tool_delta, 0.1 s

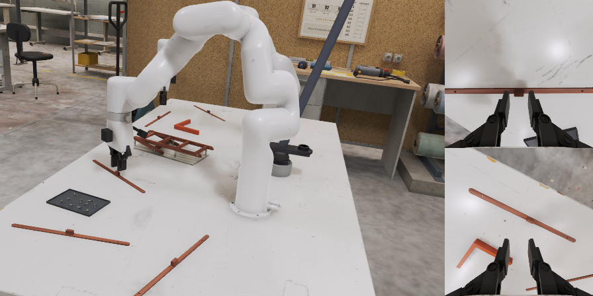R -239 484 1916, 0 100 -1, -20 1 98, 30. L -292 542 1246, 0 100 0, 72 0 -70, 30. Camera 593, 4 35 94, 99 -10 0

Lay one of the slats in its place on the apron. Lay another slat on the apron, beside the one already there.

R505512516500500520500 L500500500500500500501
